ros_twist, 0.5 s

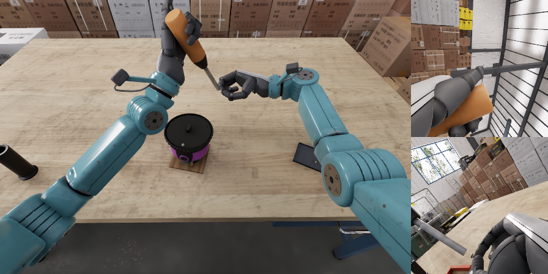R 636 -38 152, -46 86 -22, 88 47 0, 0, tips 18 38 106, 19 51 107, 7 43 69. L 591 3 370, 0 -70 71, -99 -7 -7, 0, tips 65 -96 78, 20 -28 80, 5 -27 68. Base. Head 0 50. Camera 186 0 502, 64 0 -77, 0 -100 0

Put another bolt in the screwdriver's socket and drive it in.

right_twist: {linear: {x: -0.004, y: 0.008, z: 0.008}, angular: {x: 0.00, y: 0.00, z: 0.00}}
right_gripper: {position: 0.000}
right_thumb: {thumb_x: 0.004, thumb_y: 0.023, thumb_z: -0.011}
right_index: {index_x: 0.004, index_y: -0.017, index_z: -0.012}
right_middle: {middle_x: 0.000, middle_y: 0.000, middle_z: -0.007}
left_twist: {linear: {x: 0.000, y: 0.000, z: 0.000}, angular: {x: 0.00, y: 0.00, z: 0.00}}
left_gripper: {position: 0.000}
left_thumb: {thumb_x: 0.000, thumb_y: 0.000, thumb_z: 0.000}
left_index: {index_x: 0.000, index_y: 0.000, index_z: 0.000}
left_middle: {middle_x: 0.000, middle_y: 0.000, middle_z: 0.000}
cmd_vel: {linear: {x: 0.000, y: 0.000}, angular: {z: 0.000}}
head: {pan: 0.00, tilt: 0.00}
